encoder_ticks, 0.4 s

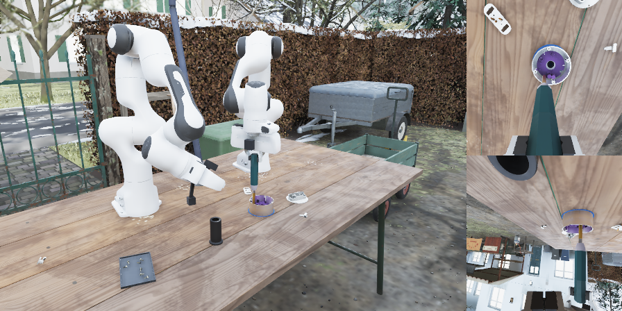R joints -34 -14 34 162 92 58 -150, 439 -256 956, 31 77 -56, -94 31 -10, 2. L joints 49 5 1 128 0 47 -27, 407 -49 994, 0 0 -100, 97 23 0, 28. Camera 1232 -954 1387, -69 66 -30, 69 72 0
1665,1887,2430,3889,3096,2703,344,2,2600,2106,2061,3502,2049,2583,1738,28

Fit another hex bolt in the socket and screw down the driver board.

1728,2069,2467,3861,3334,2750,185,0,2600,2105,2061,3501,2049,2584,1737,0
